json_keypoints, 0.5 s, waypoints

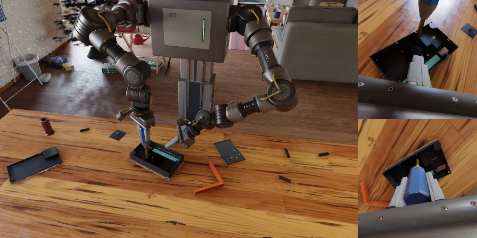R 508 -81 183, 0 0 -100, -53 -85 0, 34. L 463 7 100, 33 -72 -61, -91 -42 0, 0. Base. Camera 1221 291 892, -75 -23 -62, -28 96 -2
{"right": {"points": [508.1, -80.3, 303.4, 522.6, -57.8, 183.3, 493.8, -103.9, 183.5]}, "left": {"points": [423.2, 93.2, 173.9, 454.1, 3.0, 100.3, 472.2, 11.5, 100.3]}, "base": [0.0, 0.0, 0.000]}

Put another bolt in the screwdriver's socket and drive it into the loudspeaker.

{"right": {"points": [508.0, -79.9, 297.8, 513.7, -71.9, 177.8, 503.1, -88.8, 177.9]}, "left": {"points": [422.8, 93.4, 174.2, 452.5, 2.7, 100.6, 472.8, 12.1, 100.6]}}
